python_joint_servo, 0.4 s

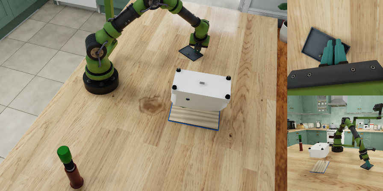R joints -33 46 4 85 18 46 85, 392 376 29, -5 42 -91, 99 10 0, 7. Camera 497 -789 904, -22 63 -74, 94 34 0
arm.servo_j([-0.570, 0.804, 0.067, 1.492, 0.318, 0.810, 1.484])
arm.gripper.move(0.007)

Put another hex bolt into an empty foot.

arm.servo_j([-0.361, 0.791, 0.252, 1.588, 0.506, 0.729, 1.255])
arm.gripper.move(0.033)
